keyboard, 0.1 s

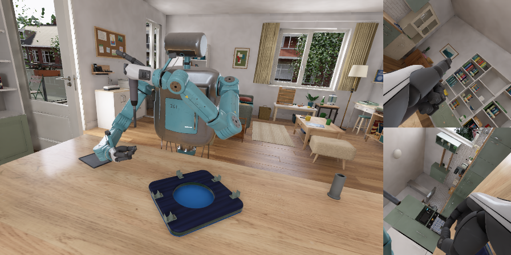R -201 337 704, 96 -26 3, 3 0 -100, 0, tips 18 39 107, 19 52 108, 7 44 67. L -250 15 753, -67 -9 73, 73 4 68, 0, tips 65 -96 80, 22 -33 63, 5 -30 62. Base. Camera 497, 2 30 95, 100 -7 0

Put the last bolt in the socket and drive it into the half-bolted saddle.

L> a2 f8 s3 q3
